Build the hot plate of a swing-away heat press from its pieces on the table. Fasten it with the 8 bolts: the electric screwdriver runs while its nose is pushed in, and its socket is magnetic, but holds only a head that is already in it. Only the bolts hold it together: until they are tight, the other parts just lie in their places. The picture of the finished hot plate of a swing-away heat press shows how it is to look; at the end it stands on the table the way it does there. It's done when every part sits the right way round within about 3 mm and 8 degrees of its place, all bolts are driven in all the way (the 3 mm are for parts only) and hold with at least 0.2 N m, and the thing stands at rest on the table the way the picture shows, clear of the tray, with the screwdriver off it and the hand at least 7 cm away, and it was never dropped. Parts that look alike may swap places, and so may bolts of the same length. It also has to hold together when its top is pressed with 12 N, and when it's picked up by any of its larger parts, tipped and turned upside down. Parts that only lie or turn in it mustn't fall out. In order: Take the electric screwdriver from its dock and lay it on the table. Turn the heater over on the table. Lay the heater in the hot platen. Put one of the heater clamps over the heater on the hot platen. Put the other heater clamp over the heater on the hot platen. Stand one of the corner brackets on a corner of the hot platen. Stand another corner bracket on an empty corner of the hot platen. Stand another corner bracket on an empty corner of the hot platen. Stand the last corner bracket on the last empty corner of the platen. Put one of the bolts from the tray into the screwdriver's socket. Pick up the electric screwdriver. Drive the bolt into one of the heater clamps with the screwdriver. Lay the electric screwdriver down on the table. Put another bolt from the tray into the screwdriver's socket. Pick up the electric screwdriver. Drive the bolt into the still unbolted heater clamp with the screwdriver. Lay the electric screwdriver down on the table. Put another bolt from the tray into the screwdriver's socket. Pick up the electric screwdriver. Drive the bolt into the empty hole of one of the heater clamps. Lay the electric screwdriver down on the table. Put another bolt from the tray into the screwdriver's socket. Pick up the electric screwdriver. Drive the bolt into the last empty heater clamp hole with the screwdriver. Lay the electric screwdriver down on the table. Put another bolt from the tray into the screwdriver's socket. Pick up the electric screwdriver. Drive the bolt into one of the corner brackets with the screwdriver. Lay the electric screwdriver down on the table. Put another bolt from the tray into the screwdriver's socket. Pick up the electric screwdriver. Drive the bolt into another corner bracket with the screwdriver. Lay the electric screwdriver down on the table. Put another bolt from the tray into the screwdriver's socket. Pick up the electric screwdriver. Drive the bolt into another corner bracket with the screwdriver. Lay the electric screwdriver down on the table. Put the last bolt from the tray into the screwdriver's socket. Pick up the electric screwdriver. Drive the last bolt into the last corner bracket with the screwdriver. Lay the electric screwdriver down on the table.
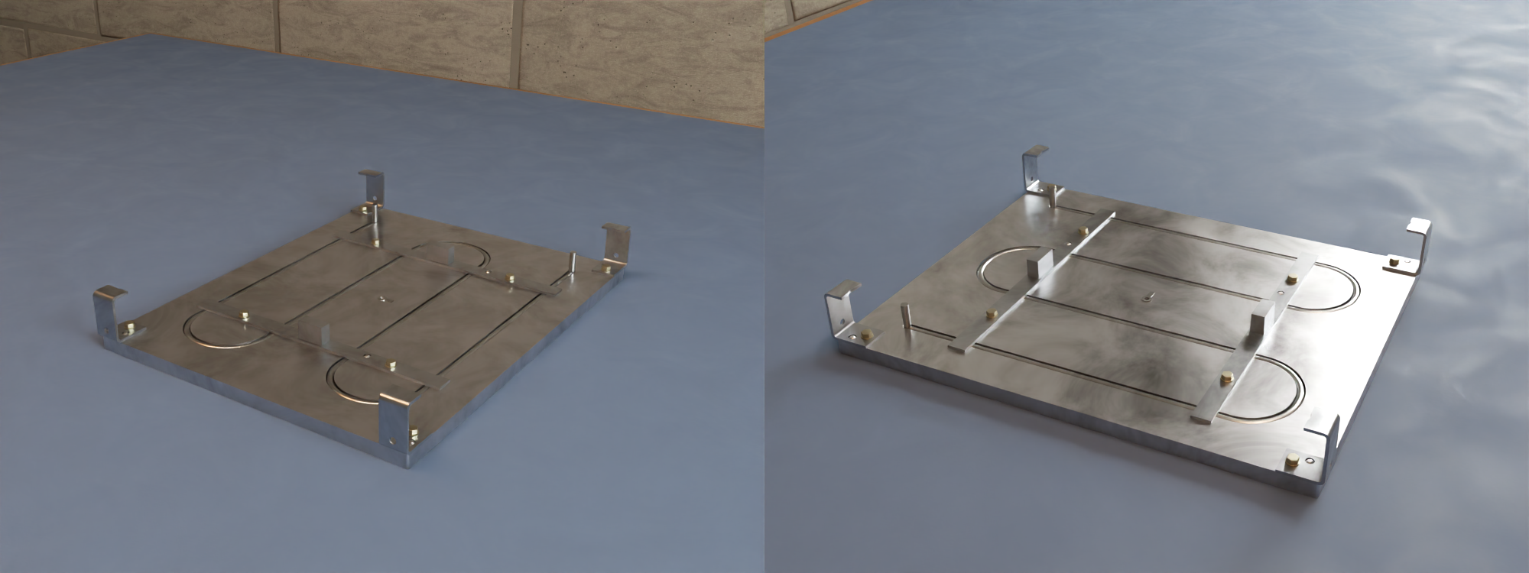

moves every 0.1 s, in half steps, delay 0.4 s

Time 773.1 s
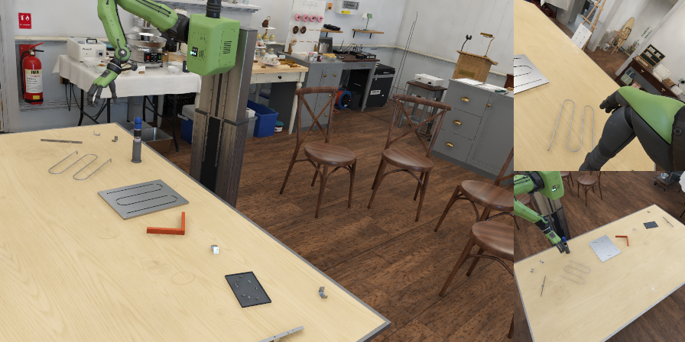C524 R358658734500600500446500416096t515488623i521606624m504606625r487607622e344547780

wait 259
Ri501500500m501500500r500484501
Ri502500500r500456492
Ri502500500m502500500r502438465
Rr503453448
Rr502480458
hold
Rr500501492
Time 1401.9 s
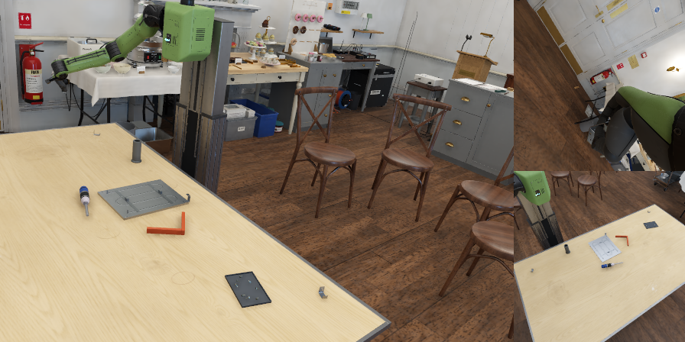C524 R270687852521586546432479571000t518538606i519550608m507545563r490543556e339624843

R499492459494492497500 B493500551
R501492462494492497500 B493500558
R501494462494492497500 B492500565
R504494466494492499500 B491499570
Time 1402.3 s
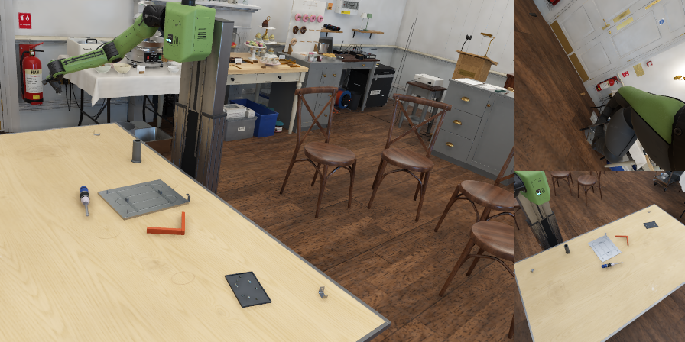C524 R266686836516588545425481563000t518538606i519550608m507545563r490543556e337625837

R505494470496492499500 B490499575
R506496475496494497500 B490499579
R506496479496496497500 B490499582
R505498483498496498500 B489499584
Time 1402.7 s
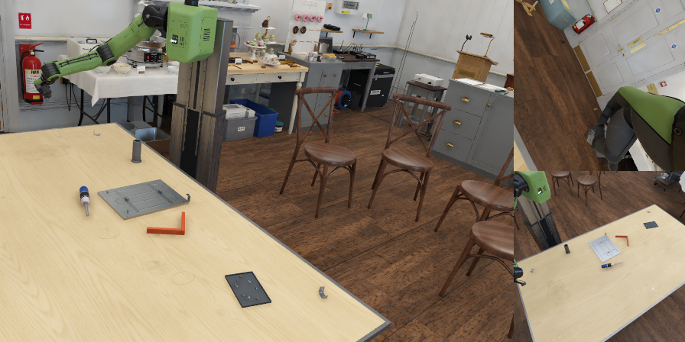C524 R265685802508589545413485546000t518538606i519550608m507545563r490543556e333625820

R504498487498496498500 B489499585
R506498491 B489499586
R505498495498498500500 B489499586
R502500498 B489499584
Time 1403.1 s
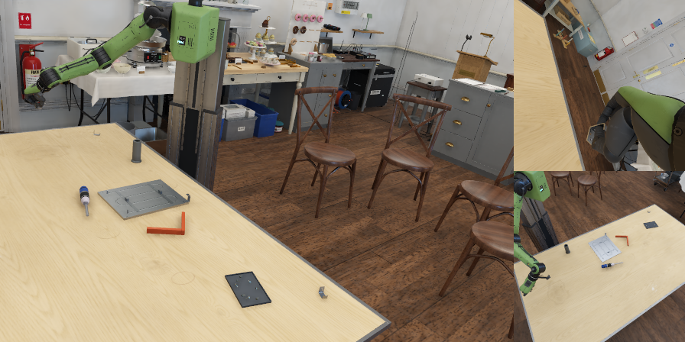C524 R272684761498590543403487521000t518538606i519550608m507545563r490543556e334626798

R497500504 B489499581
R495500507500502502500 B490499577
R490502510500504502500 B491499573
R487502514502506502500 B492499568
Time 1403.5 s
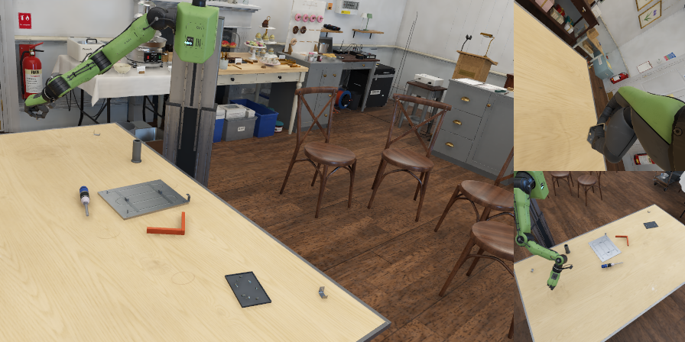C524 R290684723487591540401488495000t518538606i519550608m507545563r490543556e339626775

R483504513502506502500 B492499562
R479504517501506504500 B493499554
R475504518501506504500 B494500547
R472504520501506506500 B495500539
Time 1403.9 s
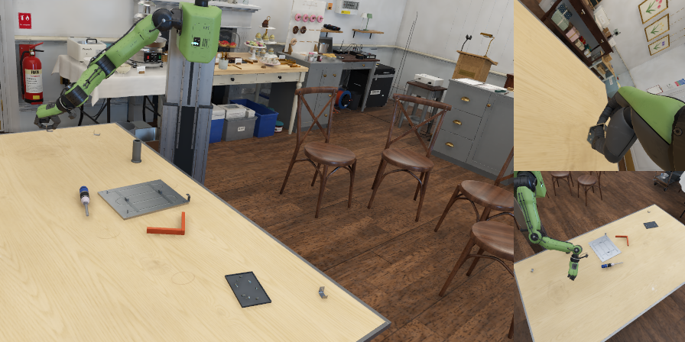C524 R312684696478591536404487474000t518538606i519550608m507545563r490543556e349626758

R472506520501508506500 B496500531
R470506521501508506500 B497500522
R466506521501508506500 B498500514
R464506522501508506500 B501500506
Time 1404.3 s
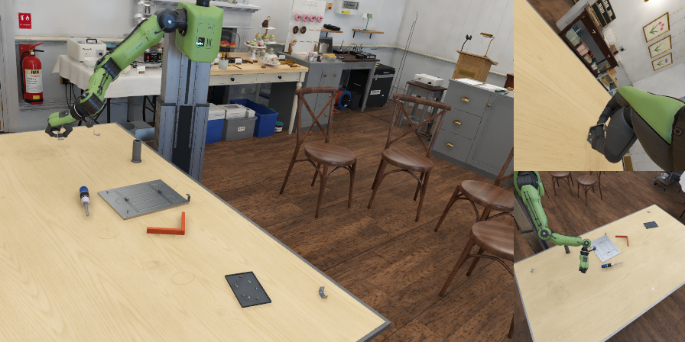C524 R327685682471589534409485462000t518538606i519550608m507545563r490543556e357625747

R470506519501508504500 B509500505
R484504509 B521500511
R505500493500500500500 B534500519
R523496482500496498500 B545501527
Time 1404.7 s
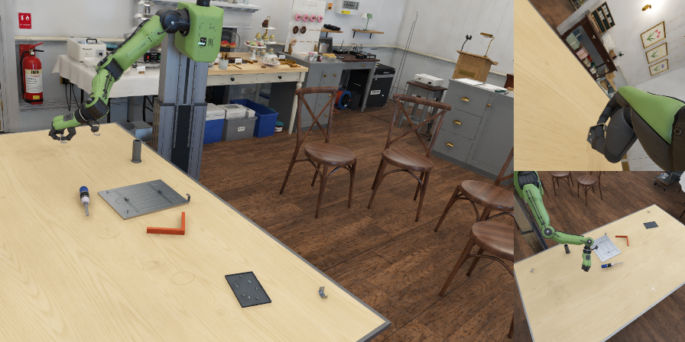C524 R330686680467588535410482461000t518538606i519550608m507545563r490543556e360625743

R532494479501494496500 B555501532
R529494483501494496500 B562502535
R518496491500496498500 B565502536
R513496494500496498500 B566502537
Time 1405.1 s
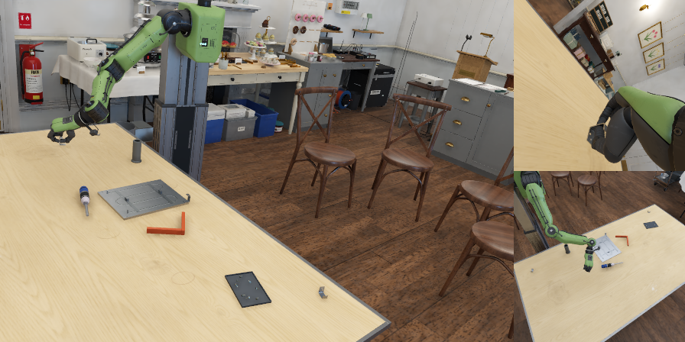C524 R333687673466587535410480461000t518538606i519550608m507545563r490543556e365624735

R506498499 B564502534
R500500502500500500500 B559502532
R493500505 B550502528
R486500510500504502500 B540501522
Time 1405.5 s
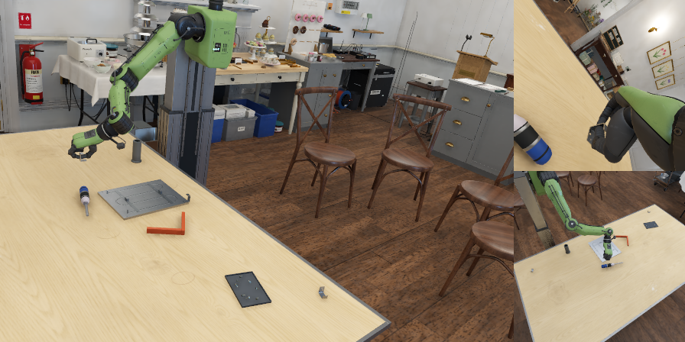C524 R366686639464588530416482449000t518538606i519550608m507545563r490543556e388625706

R478502512497506504500 B528501514
R469504515497506504500 B515500507
R465504514499506504500
R467504513499506504500
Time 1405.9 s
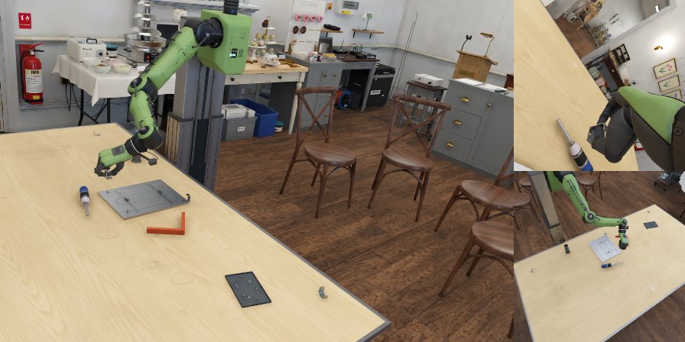C524 R397686611460588527421483441000t518538606i519550608m507545563r490543556e411625681

R476504508500504502500
R491502503
R500500500
hold
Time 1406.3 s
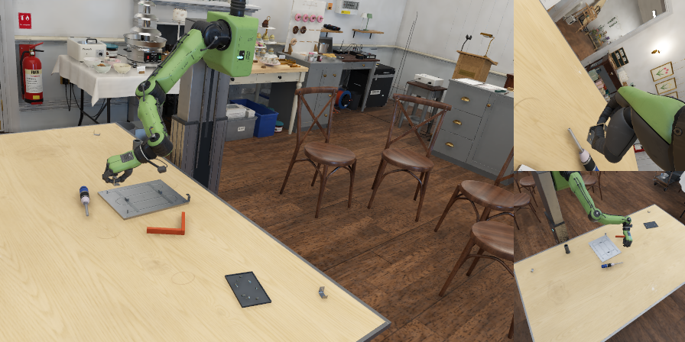C524 R402687606458587527421480442000t518538606i519550608m507545563r490543556e418624674

R500498502
hold
hold
hold
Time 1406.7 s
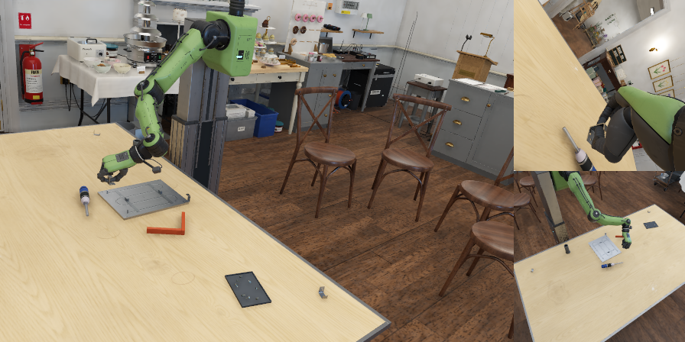C524 R398687607458586528420479444000t518538606i519550608m507545563r490543556e417624674

R500500500500500500500
R500502500
R500514500e500514500
R502530500e500532500
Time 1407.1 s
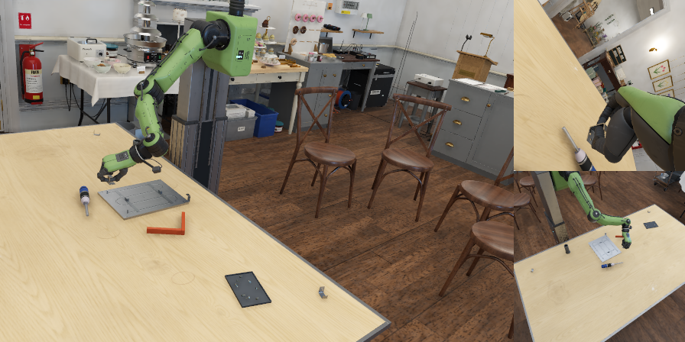C524 R398687607458586528420479444000t518538606i519550608m507545563r490543556e417624675

R502546500e500548500
R500554498e500556500
R500560500e500562500
R502560500e498566500
